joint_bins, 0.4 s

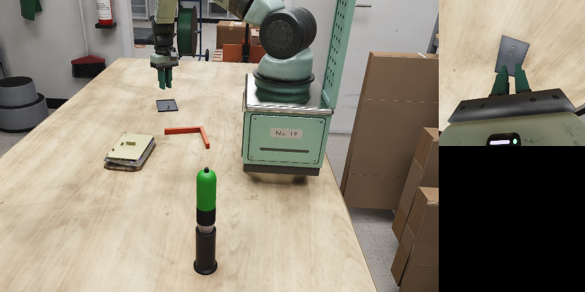R joints 27 61 -27 85 35 43 -23, 402 -410 90, 0 1 -100, 71 70 1, 17. Camera 110 936 563, 5 -88 -47, -100 -7 3

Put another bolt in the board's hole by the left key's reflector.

129 132 130 128 130 124 128 47
